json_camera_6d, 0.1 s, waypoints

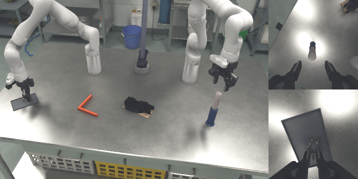R -638 44 1434, -1 77 64, -26 -62 74, 15. L 414 -26 1137, 0 77 64, -48 -56 68, 62. Camera 978, 0 -77 -64
{"right": {"position": [-0.638, 0.044, 1.434], "rotation": [-0.966, 0.158, -0.204, -0.258, -0.617, 0.743], "gripper": 0.015}, "left": {"position": [0.414, -0.026, 1.137], "rotation": [-0.880, 0.303, -0.366, -0.476, -0.562, 0.676], "gripper": 0.062}}

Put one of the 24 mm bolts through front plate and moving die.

{"right": {"position": [-0.637, 0.044, 1.435], "rotation": [-0.966, 0.158, -0.204, -0.258, -0.619, 0.742], "gripper": 0.008}, "left": {"position": [0.414, -0.026, 1.137], "rotation": [-0.881, 0.298, -0.368, -0.473, -0.565, 0.676], "gripper": 0.062}}
